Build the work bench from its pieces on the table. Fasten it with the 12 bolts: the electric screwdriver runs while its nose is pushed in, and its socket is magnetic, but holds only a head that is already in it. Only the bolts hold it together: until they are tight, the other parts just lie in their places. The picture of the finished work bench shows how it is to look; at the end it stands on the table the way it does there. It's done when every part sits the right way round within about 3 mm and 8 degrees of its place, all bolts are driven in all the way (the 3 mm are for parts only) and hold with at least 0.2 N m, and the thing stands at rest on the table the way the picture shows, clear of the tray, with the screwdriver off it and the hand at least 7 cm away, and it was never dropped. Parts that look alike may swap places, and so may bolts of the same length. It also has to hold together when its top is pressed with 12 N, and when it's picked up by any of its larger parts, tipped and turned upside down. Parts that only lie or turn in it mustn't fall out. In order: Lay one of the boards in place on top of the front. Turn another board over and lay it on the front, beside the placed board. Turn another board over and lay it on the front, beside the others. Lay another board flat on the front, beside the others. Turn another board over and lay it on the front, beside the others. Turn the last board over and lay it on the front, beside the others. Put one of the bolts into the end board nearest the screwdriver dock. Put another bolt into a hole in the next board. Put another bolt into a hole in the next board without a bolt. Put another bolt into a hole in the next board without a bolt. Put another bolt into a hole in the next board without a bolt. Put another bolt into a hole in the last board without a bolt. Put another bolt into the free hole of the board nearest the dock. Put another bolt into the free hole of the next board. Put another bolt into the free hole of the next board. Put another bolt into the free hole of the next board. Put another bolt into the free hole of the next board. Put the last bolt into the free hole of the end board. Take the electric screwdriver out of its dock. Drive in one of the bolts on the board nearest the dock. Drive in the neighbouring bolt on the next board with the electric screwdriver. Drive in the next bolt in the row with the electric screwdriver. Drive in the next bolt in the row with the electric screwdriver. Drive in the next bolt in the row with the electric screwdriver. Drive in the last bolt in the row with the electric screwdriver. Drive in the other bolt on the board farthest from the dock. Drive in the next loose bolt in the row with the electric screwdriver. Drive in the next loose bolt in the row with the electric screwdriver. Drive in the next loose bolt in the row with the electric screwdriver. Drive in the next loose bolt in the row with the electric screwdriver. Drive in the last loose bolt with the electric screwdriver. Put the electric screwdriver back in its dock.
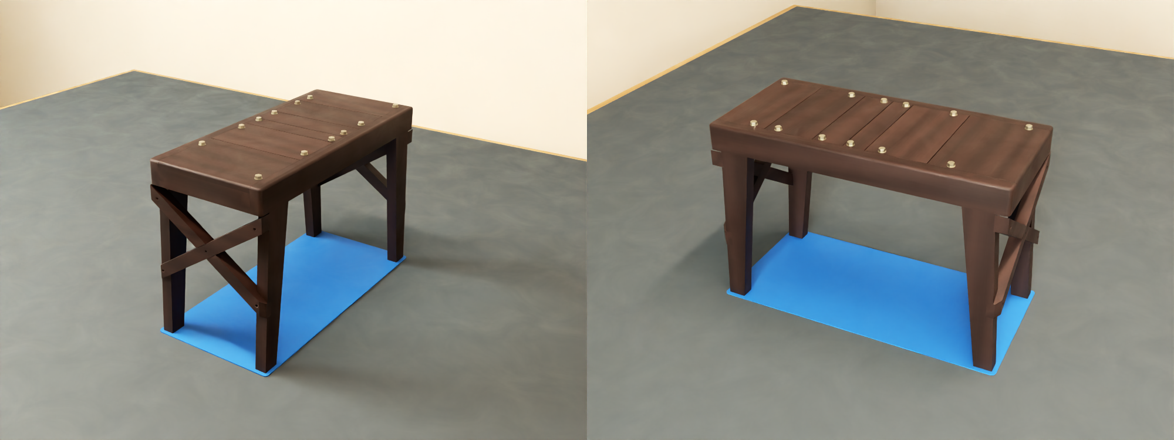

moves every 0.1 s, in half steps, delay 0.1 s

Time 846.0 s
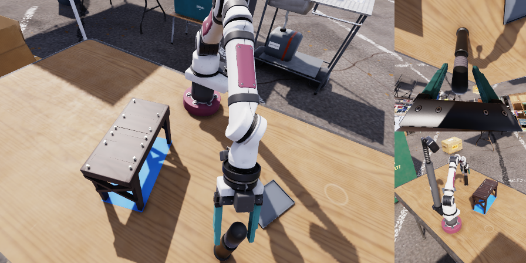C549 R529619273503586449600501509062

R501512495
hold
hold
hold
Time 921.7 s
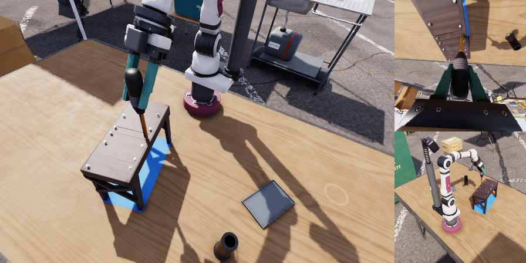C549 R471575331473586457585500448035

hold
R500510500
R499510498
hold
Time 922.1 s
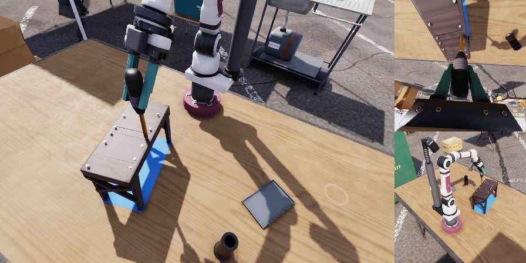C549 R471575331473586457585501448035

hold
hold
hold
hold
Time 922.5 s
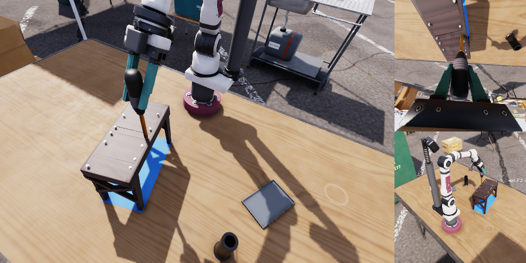C549 R471575331473586457585501448035

R500510500
hold
hold
hold
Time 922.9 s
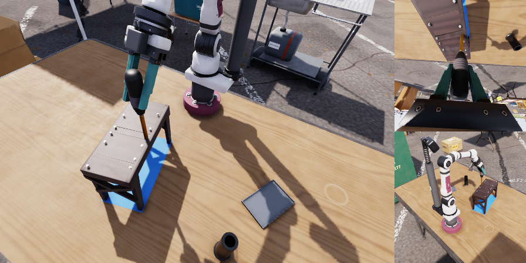C549 R471575331473586457585501448035

hold
hold
hold
hold
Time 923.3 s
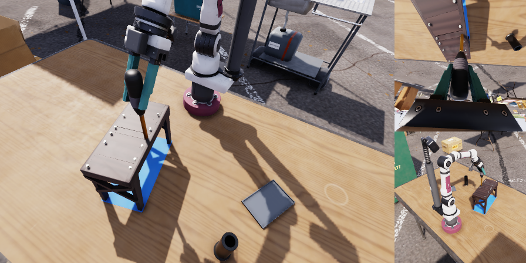C549 R471575331473586457585501448035

hold
hold
hold
hold
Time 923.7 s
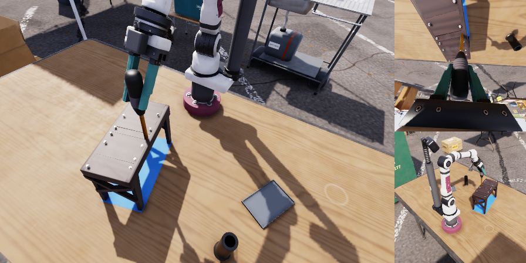C549 R471576331473586457585501448035

hold
hold
R500508500
hold
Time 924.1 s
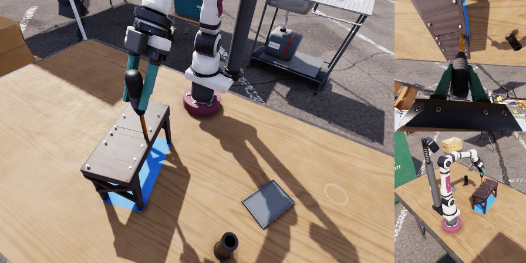C549 R471576331473586457585501448035

hold
hold
hold
hold
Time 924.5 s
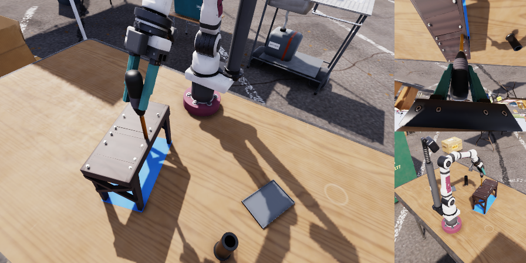C549 R471576331473586457585501448035

hold
R500508500
hold
hold
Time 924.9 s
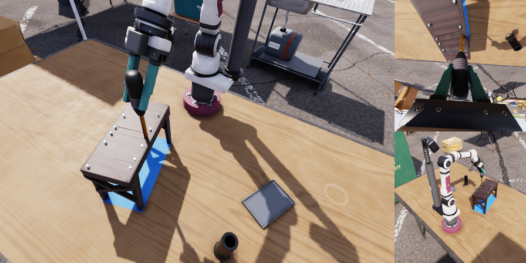C549 R471576331473586457585501448035

hold
R500508500
hold
hold
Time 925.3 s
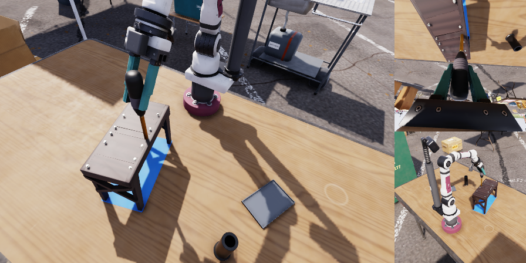C549 R472576331473586457586501448035

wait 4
R500508500
R500510500
hold
hold
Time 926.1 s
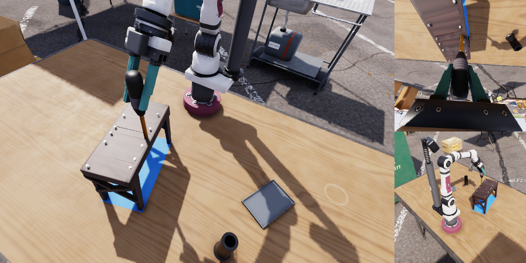C549 R472576331473586457585501448035

hold
hold
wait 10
R500508500
R500504500
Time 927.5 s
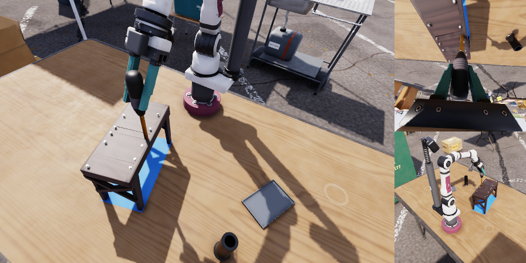C549 R472576331473586457585501448035

R500498500
R499496498
R499496498
R500496500
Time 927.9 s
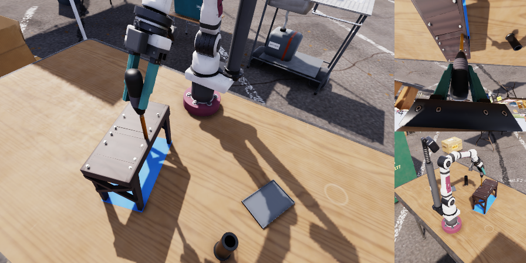C549 R471575331473586457585501448035

R500490500
R499484503
R503480514
R506484527
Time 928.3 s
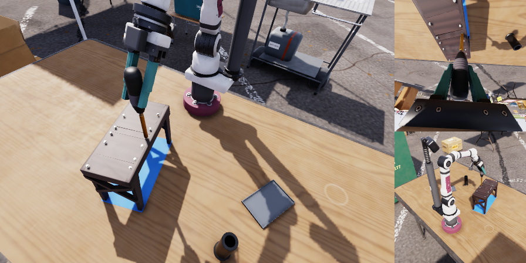C549 R471574331473586458585501448035

R508490530
R510498529
R506500519
hold
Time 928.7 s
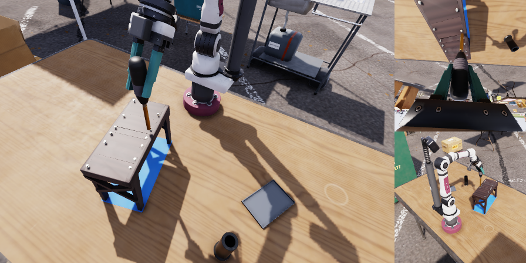C549 R473572338473586457585501448035

hold
hold
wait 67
R500500500
R500502500
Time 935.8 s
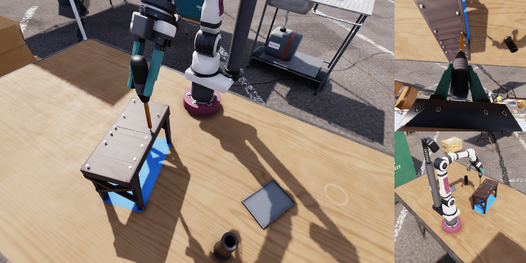C549 R473572338473586457585501448035

R501506502
R501508502
R500508500
R500508500
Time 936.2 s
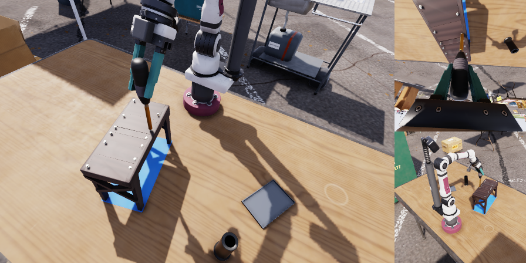C549 R473573338473586457585501448035

R500510500
R500510500
R500512500
R500514500
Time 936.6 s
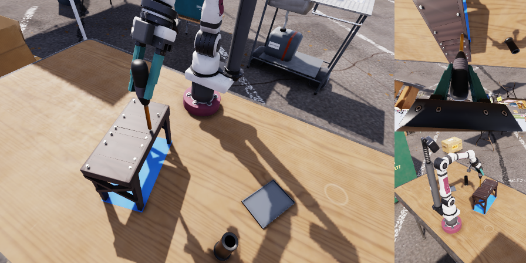C549 R473575338473586457585501448035

hold
R501508502
hold
R500510500500500500500
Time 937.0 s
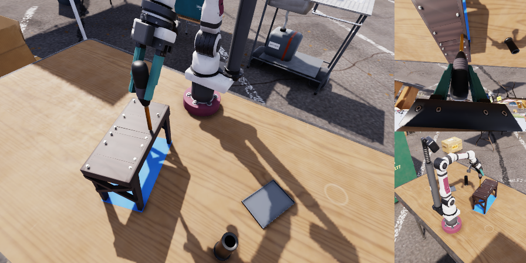C549 R473575339473586457585501448035

hold
hold
hold
R499510498
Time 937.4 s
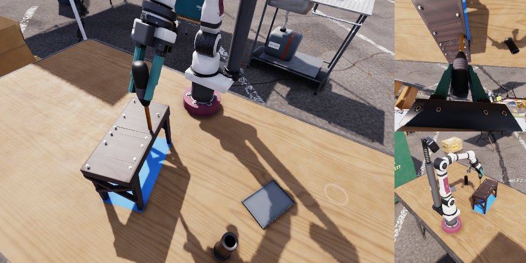C549 R473575339473586457585501448035

hold
R500510500
hold
R500510500
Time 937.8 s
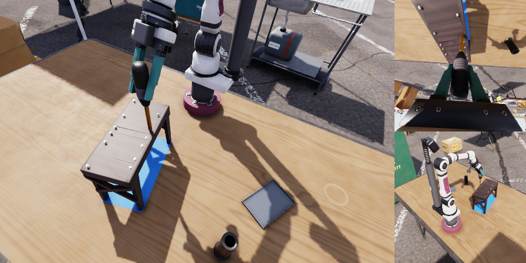C549 R473575339473586457585501448035

hold
hold
hold
hold
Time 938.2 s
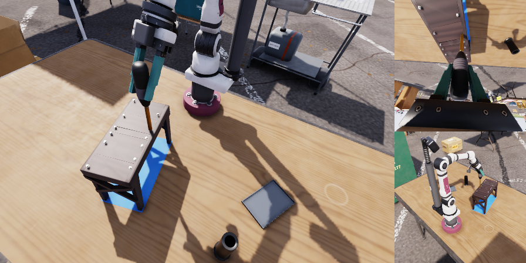C549 R473575339473586457585501448035

R498510501
hold
hold
hold
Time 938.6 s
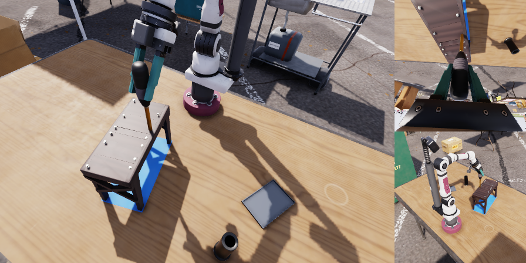C549 R473575339473586457585501448035

hold
hold
hold
hold
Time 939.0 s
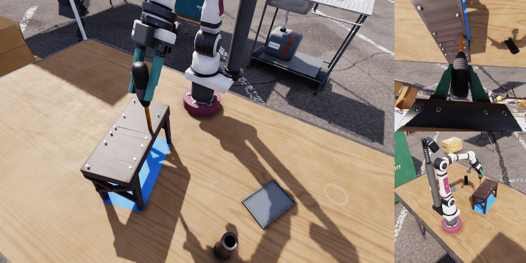C549 R473575339473586457585501448035

hold
R500508500
hold
hold
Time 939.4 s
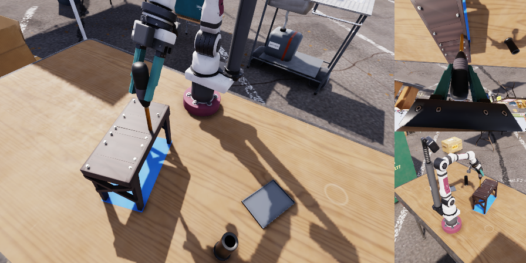C549 R473576339473586457585501448035

hold
hold
R499508498
hold
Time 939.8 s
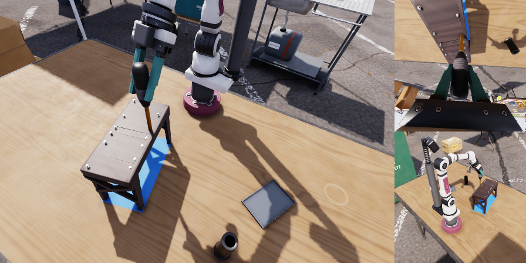C549 R473576339473586457585501448035

hold
R500508500
hold
hold
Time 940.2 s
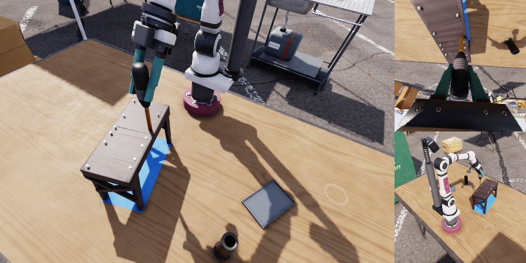C549 R473576338473586457585501448035

hold
hold
hold
hold
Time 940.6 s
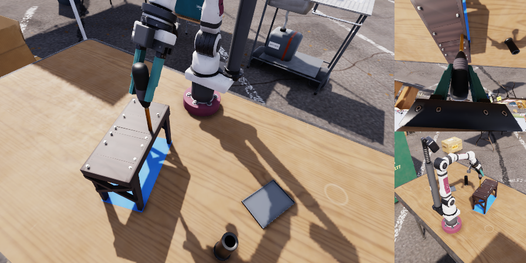C549 R473576338473586457585501448035

hold
R500508500
hold
hold
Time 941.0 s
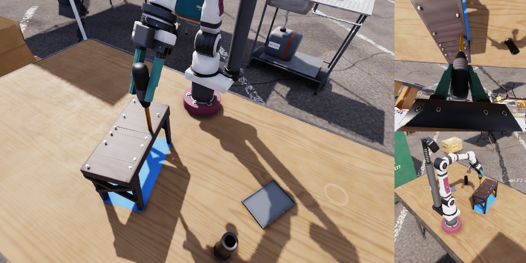C549 R473576339473586457586501448035

hold
hold
R499508498
hold
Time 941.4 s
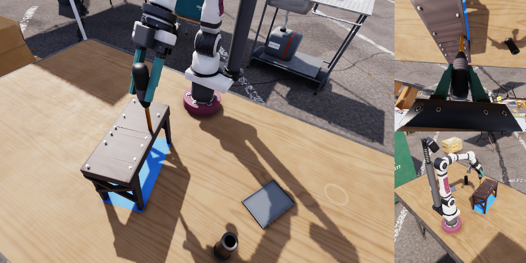C549 R473576338473586457585501448035

hold
R500510500
hold
hold
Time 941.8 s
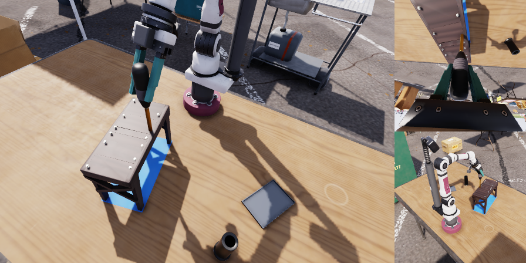C549 R473576338473586457585501448035

hold
hold
hold
hold
